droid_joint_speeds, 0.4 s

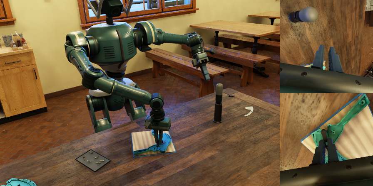R joints 77 6 -107 60 -93 67 -74, 520 -22 55, 0 0 -100, -76 -65 0, 8. L joints 39 74 -34 124 62 -73 108, 471 319 276, 57 -7 -82, 73 -42 54, 13. Torso joints 439. Base. Camera 1376 -550 740, -81 43 -39, 49 87 -7

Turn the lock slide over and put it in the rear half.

[-0.04, -0.02, -0.01, -0.05, -0.01, -0.03, -0.02, 1.00, 0.03, -0.02, -0.02, 0.00, -0.11, -0.11, 0.04, 0.88, 0.000, 0.000, 0.000, 0.000]
